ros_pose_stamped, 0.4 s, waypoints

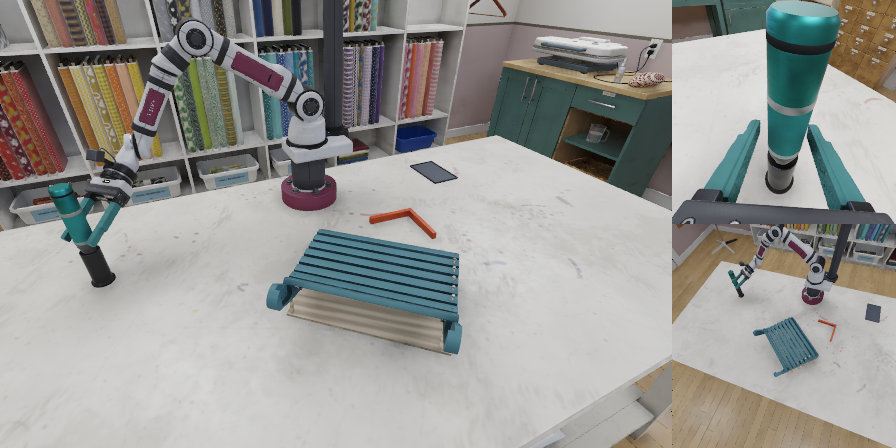R 167 -561 124, 68 -57 -47, -64 -77 -1, 54. Camera 926 -336 564, -75 35 -56, 42 91 0
pose: {position: {x: 0.1670, y: -0.5615, z: 0.1241}, orientation: {x: 0.804, y: -0.295, z: 0.486, w: 0.174}}
gripper: {position: 0.0540}

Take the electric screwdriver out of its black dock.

pose: {position: {x: 0.1666, y: -0.5615, z: 0.1243}, orientation: {x: 0.804, y: -0.295, z: 0.486, w: 0.175}}
gripper: {position: 0.0140}
